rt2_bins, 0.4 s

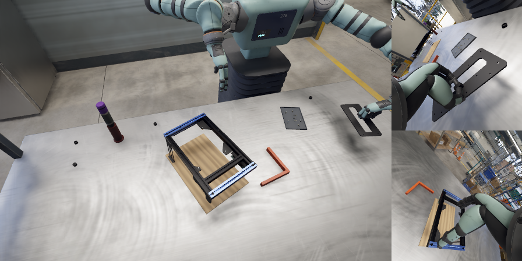R 449 -356 324, 0 0 -100, 100 0 0, 81, tips 13 -10 103, 18 89 104, 3 89 105. L 558 277 77, 0 0 -100, 17 99 0, 0, tips 15 -29 90, 16 -45 92, 6 -37 56. Base. Camera 995 -539 744, -63 10 -77, 20 98 -4

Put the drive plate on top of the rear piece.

0 128 128 128 128 128 128 0 128 128 128 128 128 128 128 128 128 128 127 187 128 128 128 254 128 128 128 128 128 128 128 128 128 128 128 128
